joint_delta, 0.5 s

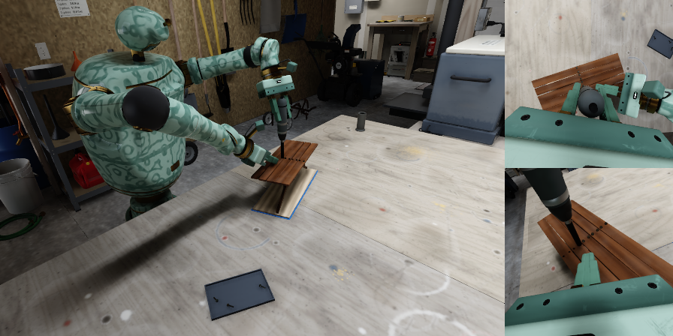R joints 118 25 -129 113 21 -30 -75, 547 6 139, 52 62 -59, 77 -64 0, 0. L joints 112 27 -84 96 116 -94 58, 570 50 278, 31 -26 -91, -64 -77 0, 31. Torso joints 246. Base. Camera 782 -847 601, -30 82 -48, 95 31 -6

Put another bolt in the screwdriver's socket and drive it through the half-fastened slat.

R501500499500501501500500 L501500500499501499500469
